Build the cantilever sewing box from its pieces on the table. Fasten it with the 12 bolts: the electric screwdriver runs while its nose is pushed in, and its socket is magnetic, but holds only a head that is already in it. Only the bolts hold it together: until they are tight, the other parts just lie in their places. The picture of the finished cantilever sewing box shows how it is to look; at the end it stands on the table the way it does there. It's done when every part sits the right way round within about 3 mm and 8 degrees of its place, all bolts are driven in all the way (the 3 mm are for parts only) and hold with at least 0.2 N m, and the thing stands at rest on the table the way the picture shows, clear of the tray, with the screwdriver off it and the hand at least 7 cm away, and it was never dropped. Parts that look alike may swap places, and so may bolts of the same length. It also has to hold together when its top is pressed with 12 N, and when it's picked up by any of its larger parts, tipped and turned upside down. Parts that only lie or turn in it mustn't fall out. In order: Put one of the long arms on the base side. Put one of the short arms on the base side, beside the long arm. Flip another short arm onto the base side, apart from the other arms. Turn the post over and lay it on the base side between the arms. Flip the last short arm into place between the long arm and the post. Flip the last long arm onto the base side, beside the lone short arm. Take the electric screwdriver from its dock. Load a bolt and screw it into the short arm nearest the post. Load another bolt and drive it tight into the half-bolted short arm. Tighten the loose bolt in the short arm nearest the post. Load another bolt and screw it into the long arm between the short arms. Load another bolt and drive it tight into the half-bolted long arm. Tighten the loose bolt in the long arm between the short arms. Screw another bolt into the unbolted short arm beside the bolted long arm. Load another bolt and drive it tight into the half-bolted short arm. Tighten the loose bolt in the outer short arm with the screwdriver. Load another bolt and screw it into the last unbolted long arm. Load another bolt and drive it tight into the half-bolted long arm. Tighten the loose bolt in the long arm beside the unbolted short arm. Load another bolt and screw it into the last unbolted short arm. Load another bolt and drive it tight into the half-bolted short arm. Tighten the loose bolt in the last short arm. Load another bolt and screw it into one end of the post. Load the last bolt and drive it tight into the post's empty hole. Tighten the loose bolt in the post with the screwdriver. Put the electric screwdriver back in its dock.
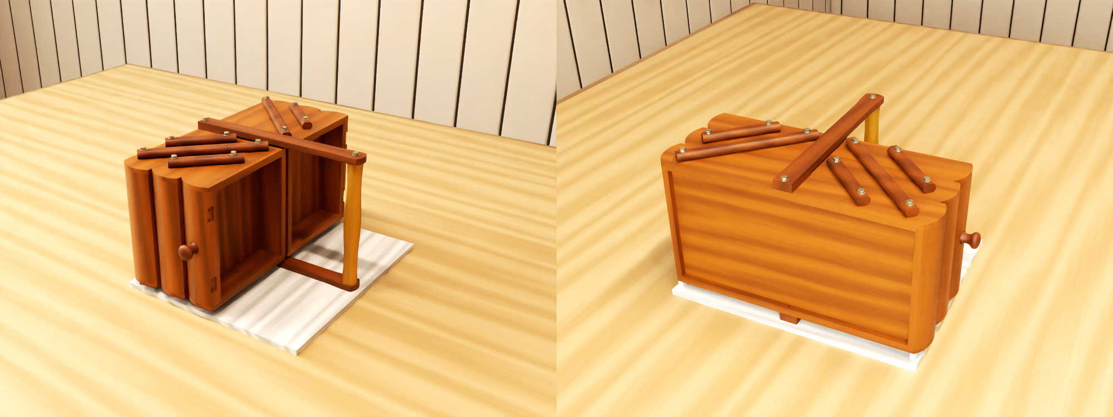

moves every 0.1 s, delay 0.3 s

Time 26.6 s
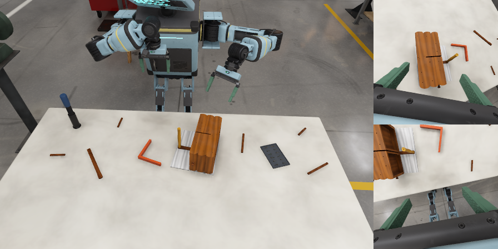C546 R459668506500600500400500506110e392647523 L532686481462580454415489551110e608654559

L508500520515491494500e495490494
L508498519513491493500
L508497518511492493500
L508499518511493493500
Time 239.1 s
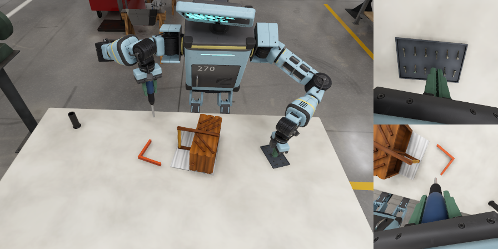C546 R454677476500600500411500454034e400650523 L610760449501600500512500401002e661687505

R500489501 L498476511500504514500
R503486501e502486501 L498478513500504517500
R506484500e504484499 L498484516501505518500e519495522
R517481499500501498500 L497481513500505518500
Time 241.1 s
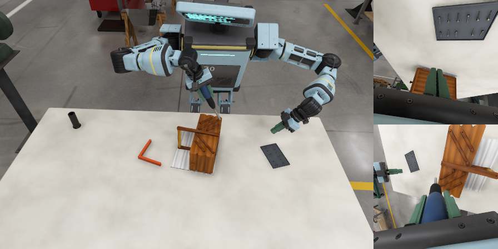C546 R523681471545589497412544483034e425647495 L604731465440580503495499400002e677675529

R548516497503505489500
R547517497503505490500
R546517497503505490500
R540518497502504492500e526515490
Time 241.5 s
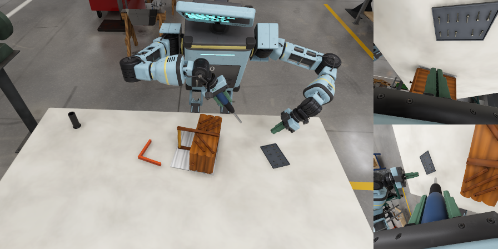C546 R544688469559581497419559494034e436652488 L604732465440580503495500400002e677674529

R533516497502503494500
R526514498501502496500
R520514499501501497500
R515511498
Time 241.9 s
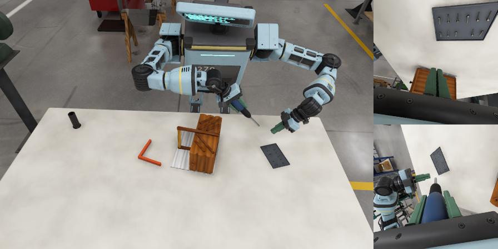C546 R563696468568573496427568502034e448660482 L604732465440580503495500400002e677675529

R511509498
R507506499
hold
hold
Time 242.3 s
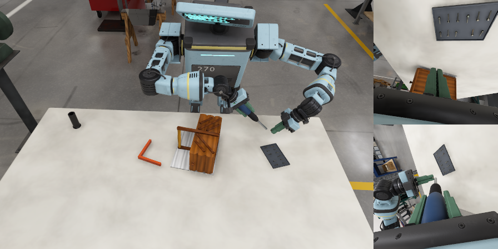C546 R571701467570571497429570504034e456664480 L604732465440580503495499400002e677675529

R499499501500500499500
hold
R500499500
hold
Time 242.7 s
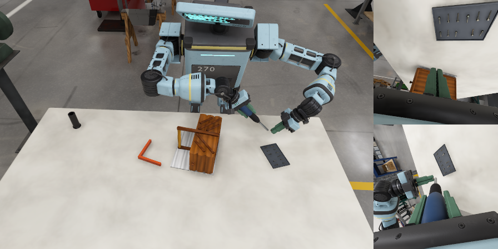C546 R572702467570571497429570504034e457665480 L604732465440580503495499400002e677675529

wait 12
L499500500
L497501500
L495501500
L494501501
L494500501
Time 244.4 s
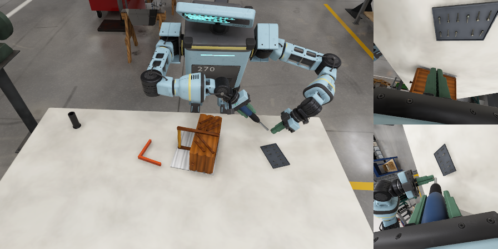C546 R572702467571571497429571504034e457666480 L604732465440580503495500400002e677675529

L495498500
L496497500
L497497500
L497498500
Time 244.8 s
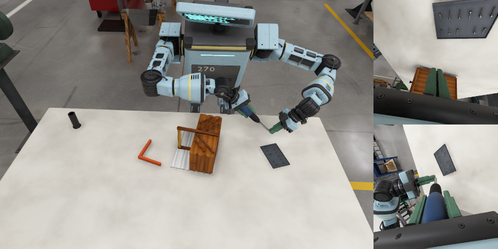C546 R572702467571571497429571504034e457666480 L602732466440580503495500400002e677676528

L497497500
L497496500
L496495500
L494495500
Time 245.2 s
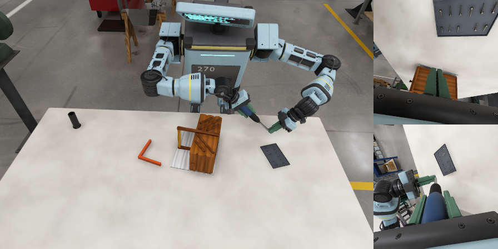C546 R572702467571571497429571504034e457666480 L600731466440580503495500400002e677676527

L494495500
L494495500
L495495500500500502500
L497497500
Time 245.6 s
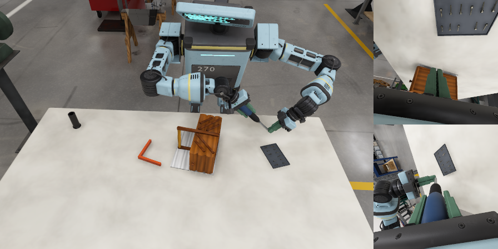C546 R572702467571571497429571503034e457665480 L600730466441580503495500400002e676676527

L501501500
L503503500
hold
hold
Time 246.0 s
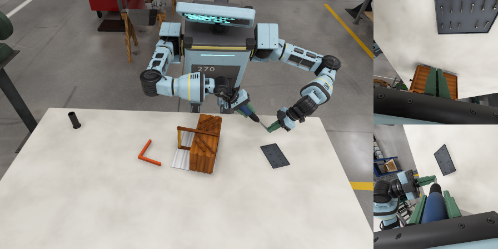C546 R572702467571571497429571503034e457665480 L599730466440580503495500400002e676676526

hold
hold
hold
hold
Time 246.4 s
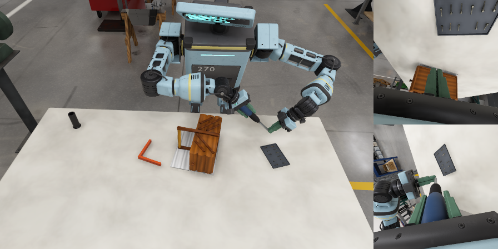C546 R572702467571571497429571504034e457666480 L600730466440580503495500400001e677676527

hold
hold
hold
L500500500500500500515
L500500500500500500510
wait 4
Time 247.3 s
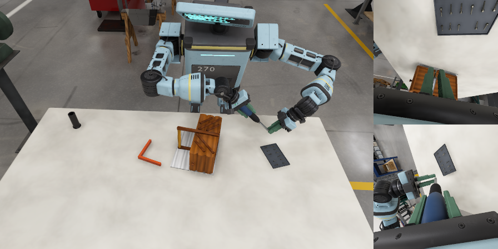C546 R572702467571571497429571504034e457666480 L600730466440580503495500400011e677676527

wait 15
L501499500
L503498500
R497496500 L507498499
R491490501 L512502499501499498500
R484485501500500504500 L514511498502497492500
R478482502500500510500e493473502 L511521496503494483500
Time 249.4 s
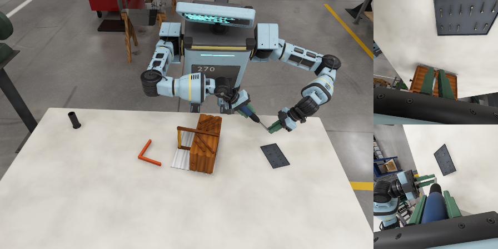C546 R572702467571571497429571504034e457666480 L601730465440580503495500400011e677676527

R476481503501500514500 L507527494504491476503
R476483503501500516500 L505528494504488473500e487508475
R478485502501500517500 L505527494502487473500
R479485502500500518500 L504526495501488473496
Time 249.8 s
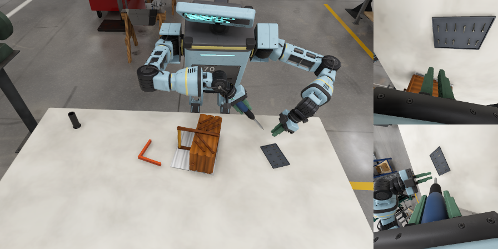C546 R565696468563577497423563504034e454660481 L606736464454589502502504400011e676676526

R479488503501500518500 L503527497501490478500
R480487503501501517500 L501522497500494486500
R479486503501501517500 L500517499500497493500
R478484504500500517500 L500508500
